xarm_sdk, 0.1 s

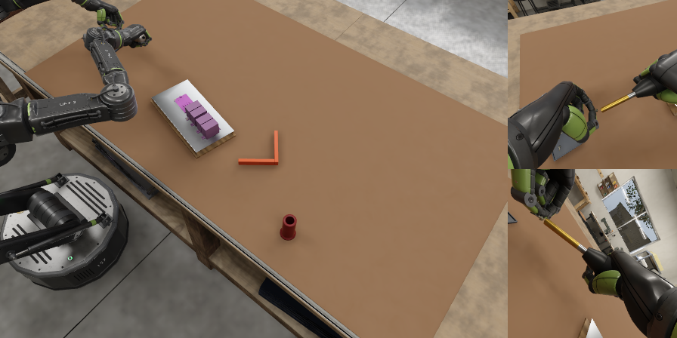R 615 -121 885, 42 -22 -88, 90 26 36, 0, tips 36 65 102, 20 36 70, 6 35 70, -9 30 66, -21 29 63. L 591 31 884, -26 -48 -84, -96 6 26, 0, tips 18 -40 106, 19 -52 108, 6 -45 63, -11 -43 56, -22 -42 51. Base. Camera -36 -1171 1863, 42 35 -84, 64 -77 0
right.set_servo_cartesian([614.6, -121.2, 884.5, 157.5, 17.7, 98.7])
right.set_gripper_position(0)
right.move_thumb(36.3, 65.3, 101.7)
right.move_index(19.7, 35.9, 70.3)
right.move_middle(5.6, 34.7, 69.9)
right.move_ring(-9.2, 30.5, 65.8)
right.move_little(-21.5, 29.4, 63.0)
left.set_servo_cartesian([591.2, 31.3, 883.6, 162.9, -28.4, -85.4])
left.set_gripper_position(0)
left.move_thumb(17.7, -40.3, 106.0)
left.move_index(19.0, -52.4, 108.0)
left.move_middle(6.3, -44.8, 62.6)
left.move_ring(-10.5, -42.8, 55.8)
left.move_little(-21.7, -42.1, 50.8)
base.move(0.0, 0.0, 0.0)

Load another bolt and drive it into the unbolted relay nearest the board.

right.set_servo_cartesian([616.2, -119.5, 883.8, 157.6, 17.5, 98.8])
right.move_thumb(34.2, 69.6, 99.0)
right.move_index(20.9, 42.8, 55.3)
right.move_middle(5.3, 43.7, 57.9)
right.move_ring(-10.7, 40.4, 52.9)
right.move_little(-20.8, 40.3, 49.9)
left.set_servo_cartesian([591.3, 31.2, 884.0, 162.9, -28.4, -85.4])
left.set_gripper_position(3)
left.move_thumb(19.9, -55.1, 96.5)
left.move_index(22.4, -38.6, 98.5)
left.move_middle(6.3, -44.9, 62.5)
left.move_ring(-10.8, -42.9, 55.6)
left.move_little(-21.1, -42.2, 50.7)
